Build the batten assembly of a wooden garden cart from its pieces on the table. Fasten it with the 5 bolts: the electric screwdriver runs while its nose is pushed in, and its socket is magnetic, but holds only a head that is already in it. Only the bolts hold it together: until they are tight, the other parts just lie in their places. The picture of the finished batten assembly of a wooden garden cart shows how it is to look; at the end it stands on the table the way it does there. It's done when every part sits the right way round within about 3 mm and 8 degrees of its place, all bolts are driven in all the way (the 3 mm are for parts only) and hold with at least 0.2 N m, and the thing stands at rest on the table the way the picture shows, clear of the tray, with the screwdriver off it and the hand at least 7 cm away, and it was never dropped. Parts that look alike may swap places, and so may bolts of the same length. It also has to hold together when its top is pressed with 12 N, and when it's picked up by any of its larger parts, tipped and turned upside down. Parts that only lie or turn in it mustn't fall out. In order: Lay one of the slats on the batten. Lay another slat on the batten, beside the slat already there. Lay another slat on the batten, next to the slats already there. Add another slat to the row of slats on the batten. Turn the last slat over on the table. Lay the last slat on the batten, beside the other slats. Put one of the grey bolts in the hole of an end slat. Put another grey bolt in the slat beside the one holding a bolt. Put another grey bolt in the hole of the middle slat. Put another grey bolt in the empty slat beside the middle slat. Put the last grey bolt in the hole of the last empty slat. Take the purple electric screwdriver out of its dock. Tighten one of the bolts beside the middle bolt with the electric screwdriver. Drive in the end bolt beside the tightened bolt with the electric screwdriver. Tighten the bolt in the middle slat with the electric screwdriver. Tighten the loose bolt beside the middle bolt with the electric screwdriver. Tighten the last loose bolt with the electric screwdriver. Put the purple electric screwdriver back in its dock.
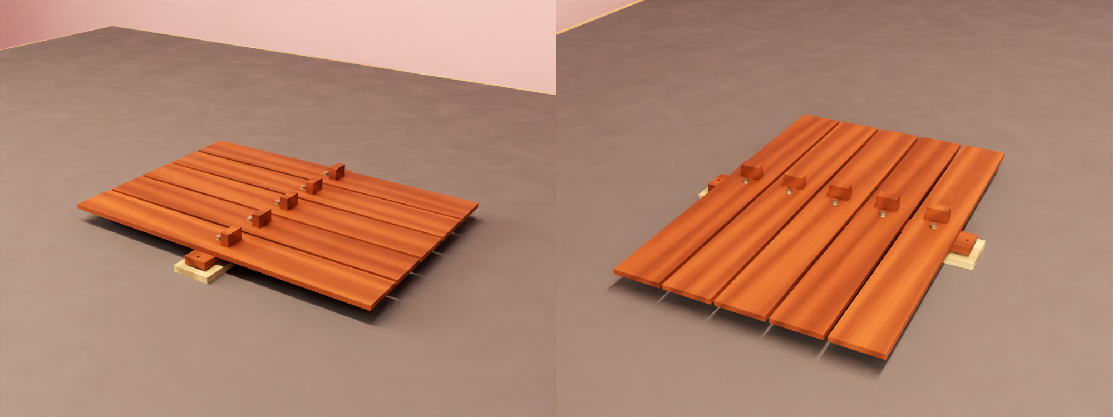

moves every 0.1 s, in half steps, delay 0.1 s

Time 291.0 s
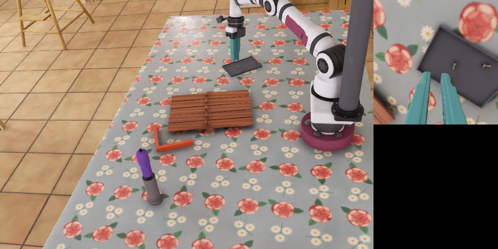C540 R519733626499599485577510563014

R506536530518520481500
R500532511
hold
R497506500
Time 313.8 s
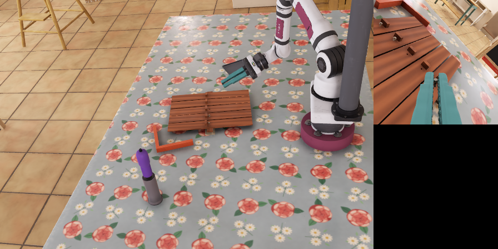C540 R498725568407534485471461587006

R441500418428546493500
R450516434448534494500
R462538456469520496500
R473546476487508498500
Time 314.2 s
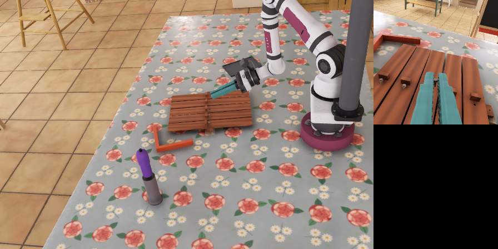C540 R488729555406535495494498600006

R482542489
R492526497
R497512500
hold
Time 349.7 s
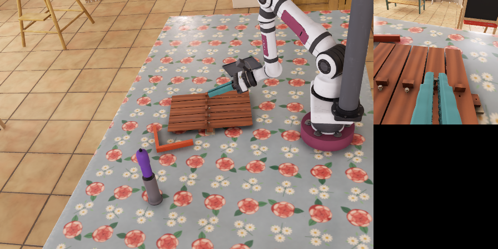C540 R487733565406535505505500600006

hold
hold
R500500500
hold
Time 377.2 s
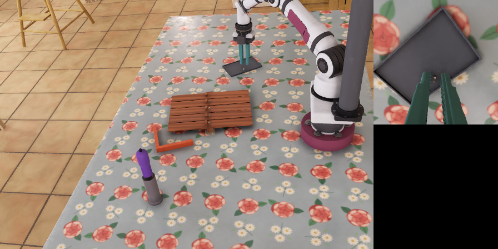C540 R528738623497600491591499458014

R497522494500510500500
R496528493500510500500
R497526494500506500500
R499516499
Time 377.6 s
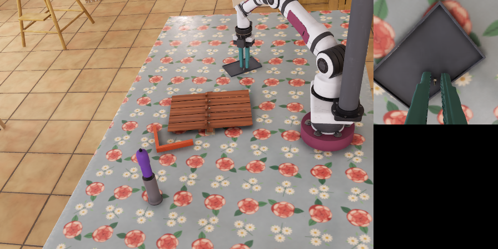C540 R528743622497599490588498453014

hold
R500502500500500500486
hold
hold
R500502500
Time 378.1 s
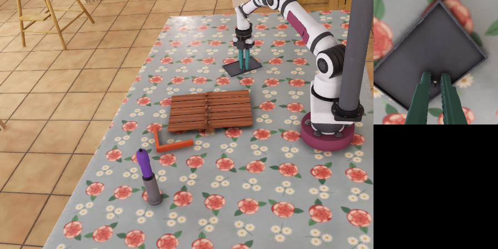C540 R528744622497599491588499453006

hold
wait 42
R500492500
R499468499499502501500
R496448493494516505500
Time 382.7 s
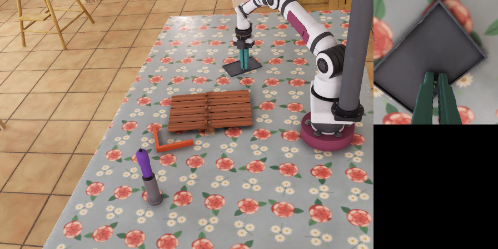C540 R528741622496599490588499452006

R492448480484542512500
R487462468472566517500
R482478460464580520500
R479492454458584519500
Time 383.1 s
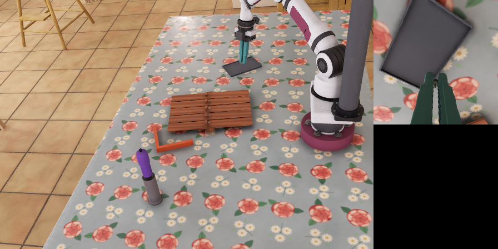C540 R525733616480596480562497422006

R478500452454584518500
R476500454451584515500
R474498454446582512500
R474496454442580510500
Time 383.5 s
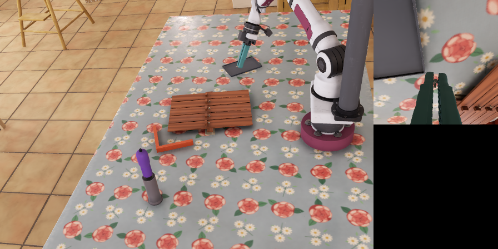C540 R519732606455584469511471405006

R472494452439576510500
R471492453436574507500
R468492456432572506500
R469492458430570504500
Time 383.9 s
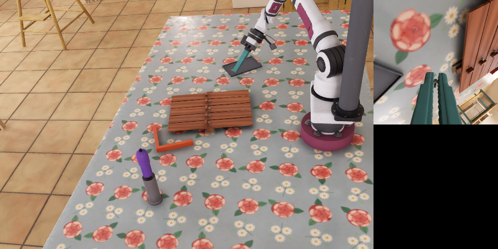C540 R513731597433566466468433433006

R468490459429568503500
R466488460426566503500
R468486462425562501500
R468486465422560501500
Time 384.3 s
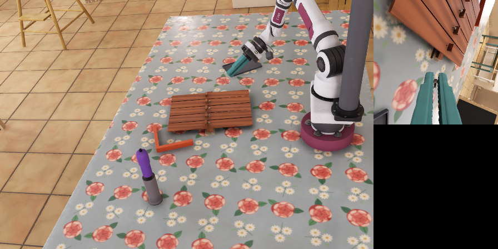C540 R506728590417549473451413494006

R468486465421558499500
R466486466421556499500
R466486469419554498500
R466488469419554498500
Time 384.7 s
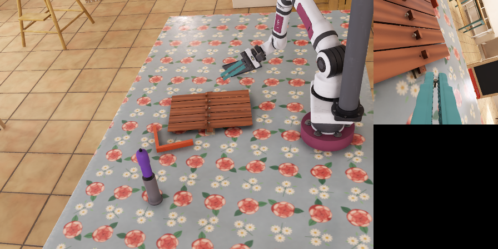C540 R499725584408537485461429559006

R466490469419552498500
R467494470421552497500
R466498472422550498500
R466512474431544498500
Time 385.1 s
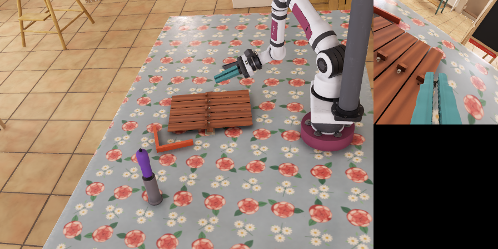C540 R493725578406534500491476597006

R467532482452530501500
R474544489473516500500
R482540495489508500500
R490530498
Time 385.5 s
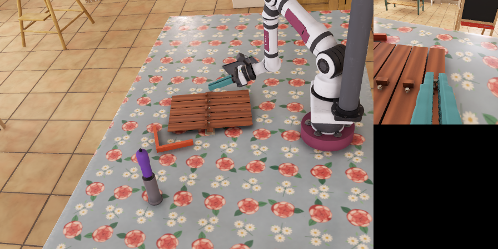C540 R487732576406534505506500600006

R496516498501500499500
hold
R500500500
hold
hold
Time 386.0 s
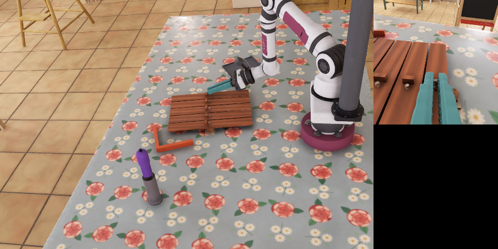C540 R487734576406535505506500600006

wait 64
R500502503
R501506504
R500508503
R500508500
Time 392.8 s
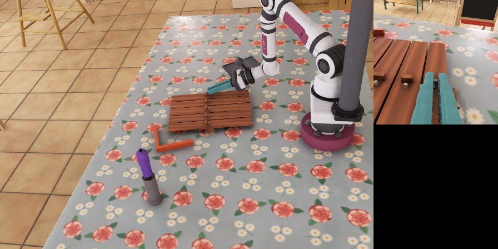C540 R487735576406535505506500600006

R500506500
hold
R500502500
hold
R500502500
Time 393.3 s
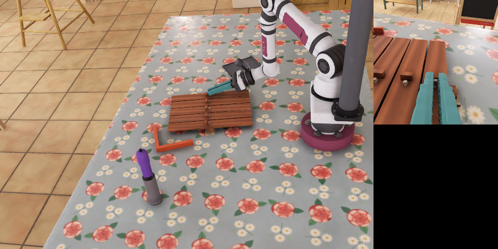C540 R487736576406535505506500600006

R501502501
hold
R499502501
hold
R500504500
hold
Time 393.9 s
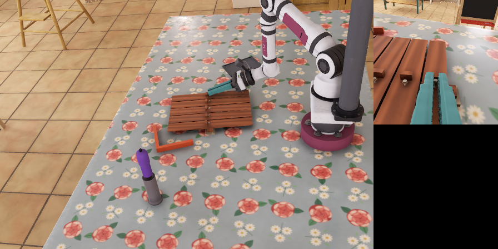C540 R487736576406535505506500600006

hold
hold
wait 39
R500502500
R499498499
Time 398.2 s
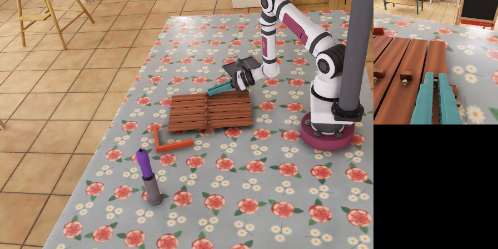C540 R487736576406535505506500600006

hold
hold
hold
R500502500
hold
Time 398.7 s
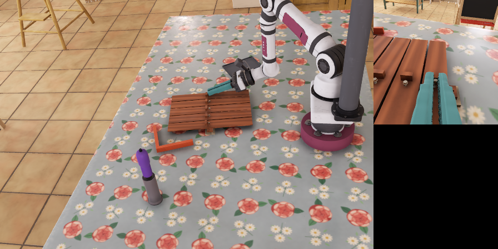C540 R487736576406535505506500600006

R500502500
R500502500
R501502501
R500502503
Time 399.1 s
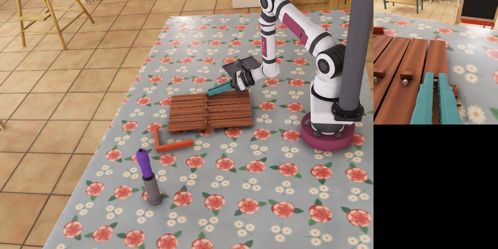C540 R487737576406535505506500600006

R499502501
hold
R500502500
hold
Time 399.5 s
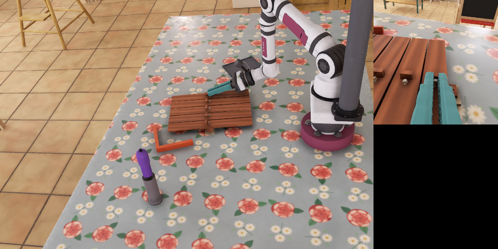C540 R486737576406535505506500600006

hold
hold
hold
hold
hold
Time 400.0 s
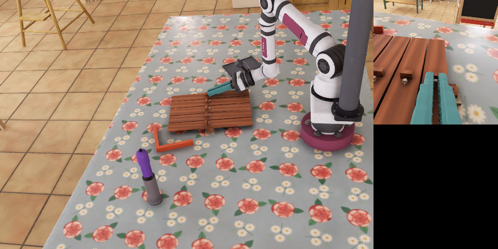C540 R486737576406535505506500600006

hold
hold
hold
hold
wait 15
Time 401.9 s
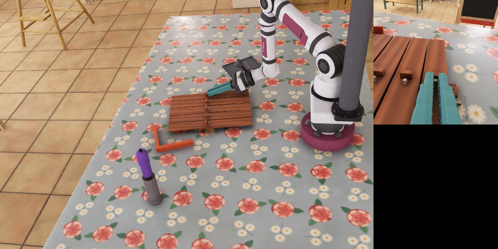C540 R486737576406535505506500600006

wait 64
R500502500
R500504500500500500515
R500502500500500500507
hold
hold
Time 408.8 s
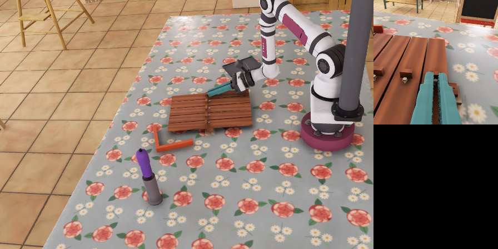C540 R486738576406535505506500600014

hold
hold
R504492499
R510468499
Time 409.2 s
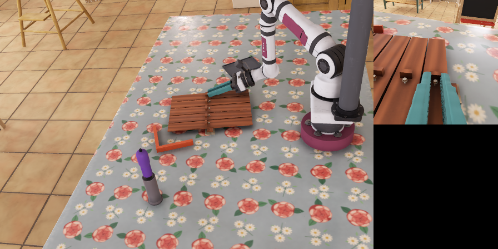C540 R487738576406535505506500600013

R512444489500498500540
R504432469499490499540
R491436443500482497540
R472452420500474497539
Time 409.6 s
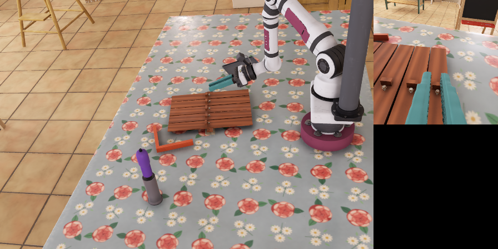C540 R488726572407536502502500600024

R460466403502470496500
R456474396500468494500
R458476398500466494500
R458476401499466496500
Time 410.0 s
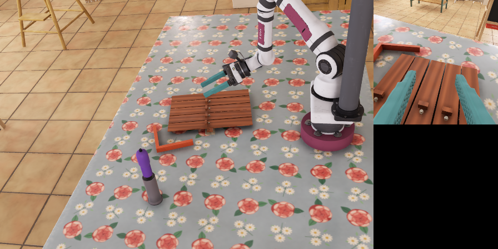C540 R480719553410540484482499598056

R459476399502466496500
R459478396502466496500
R461480395502466496500
R461478395502466496500
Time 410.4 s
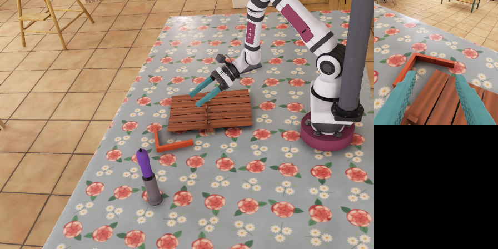C540 R471715533417544464460499592056

R459476396502468496500
R459476399502468496500
R459474399502466496500
R459474399503466497500
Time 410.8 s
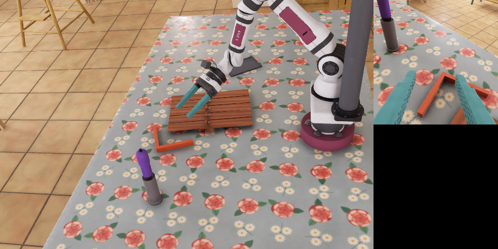C540 R462710512429547448441500581056

R459476399503468497500
R462478399504468496500
R462478399504468496500
R460476398503468497500
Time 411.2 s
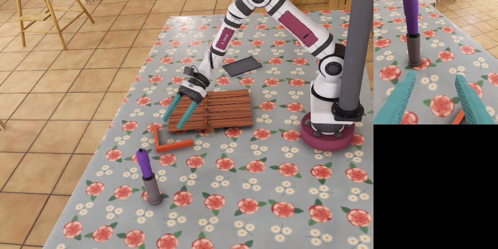C540 R454705491444551435424500565056

R460478398503468497500
R460480401504468499500
R463488406504472499500
R468504418501480499500
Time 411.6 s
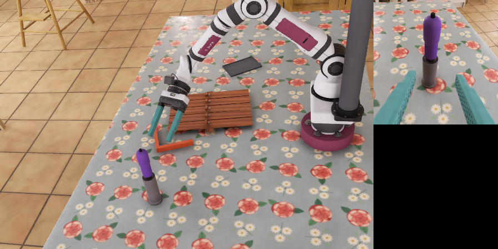C540 R446701471461555426411499546056

R474520437500488500500
R483524458
R490520474
R495512488
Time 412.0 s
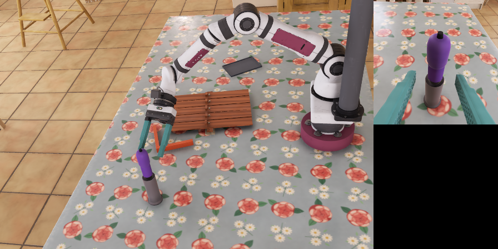C540 R441705459467555423408500539056

hold
hold
hold
hold
hold
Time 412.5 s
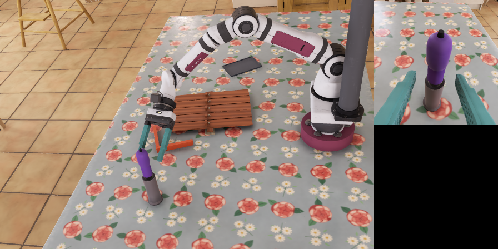C540 R441706458467555423408500540056

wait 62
R499504496
R492514483
R487522468500500500486
R485526463
R484526465
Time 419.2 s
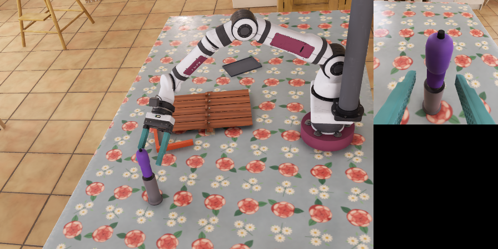C540 R439709454467555423408500539052

R488520473
R494514481
hold
hold
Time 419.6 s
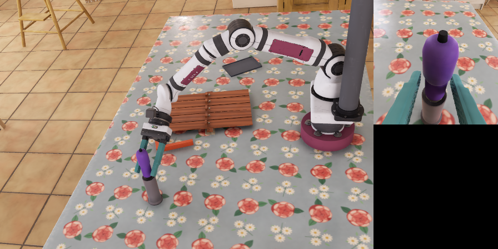C540 R437713449467555423408500539042

hold
R500500500500500500460
R500500500500500500460
R500500500500500500460
hold
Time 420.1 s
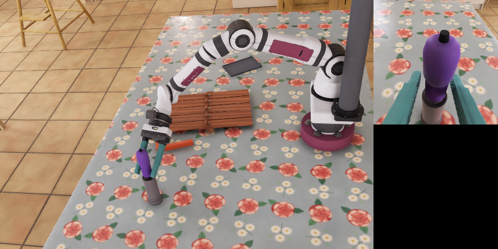C540 R437712449467555423408500540030

R501500499500500500490
R500500500500500500490
R500500500500500500490
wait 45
R501496499
R501476499
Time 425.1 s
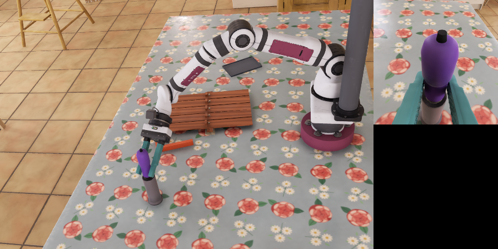C540 R437712449466555424408499540030

R501448499
R499420501
R499406501
R499398501
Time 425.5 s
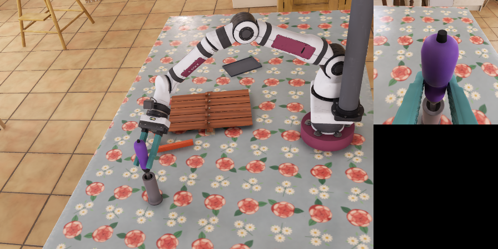C540 R437699449466555424408499540030

R501404504
R514430530500506500500
R529462561499512501500
R540490585497518500500
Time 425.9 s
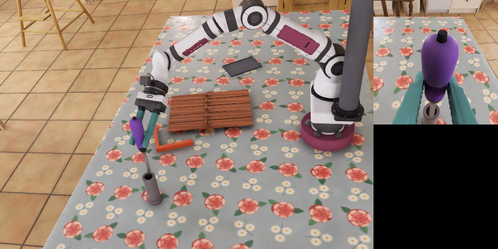C540 R440684455463555425410499544030

R544506592499520499500
R547512598501522499500
R545514600501522499500
R545514600501520499500
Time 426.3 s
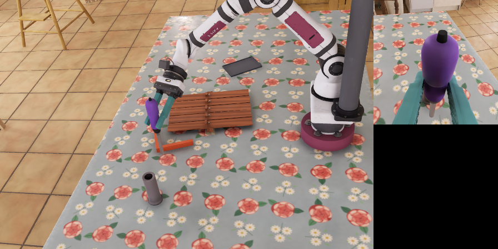C540 R449685475451554431418499558030

R545514600501520499500
R544514601501522499500
R544516598500522497500
R545516600500522497500
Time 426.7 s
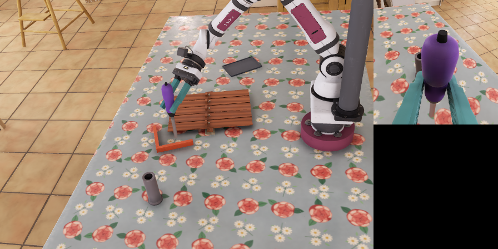C540 R458688496442554440428499569030

R547514601501522499500
R547512601501522499500
R547512601500522500500
R547514601500522500500
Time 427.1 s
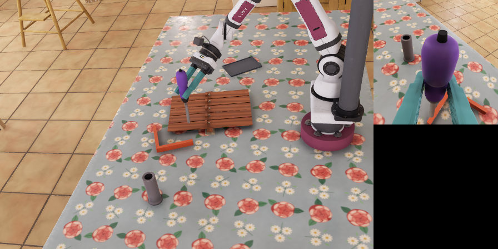C540 R468690516433554449439500580030

R547516601501522499500
R543520597501522499500
R540528588501520499500
R529544561501514499500
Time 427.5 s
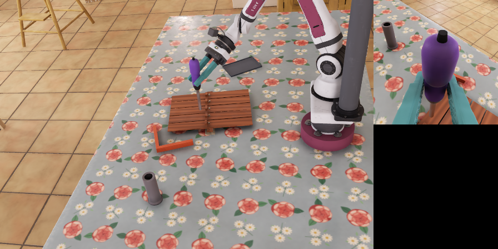C540 R477694536426554460452499588030

R517554533501508499500
R505550514
R503538506
R501520501
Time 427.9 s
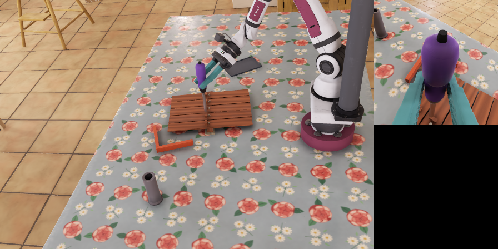C540 R479703540425554462455499589030

hold
R500500500
hold
hold
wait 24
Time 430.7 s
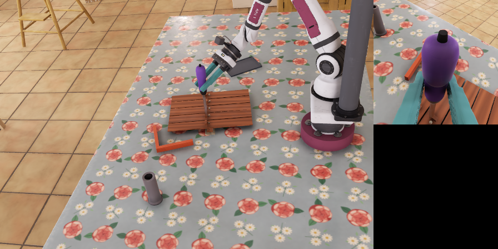C540 R479704540425555463455499589029

hold
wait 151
R498500504497500497500
R500500508496500496500
R500502511496500493500
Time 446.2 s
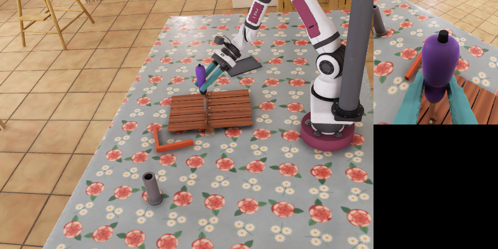C540 R479705541426555462455501589029

R500502511495500491500
R498502513495502491500
R500500511496502493500
R500504506
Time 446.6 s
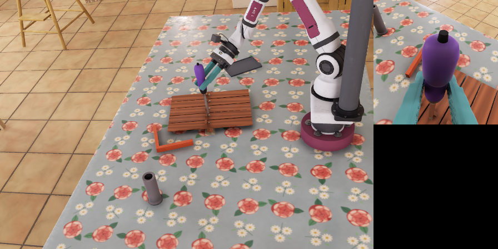C540 R479705543429558460455507589029

R500508503
R500510500
R501510499
R501510499
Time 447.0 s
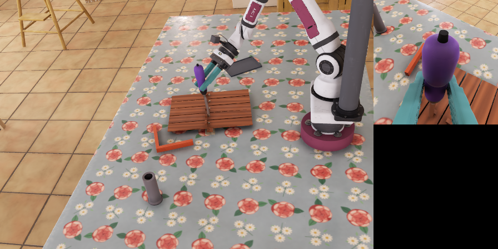C540 R479707543430559460455507589029

R500510500
R500508500
R501506499
R509504495504500507500
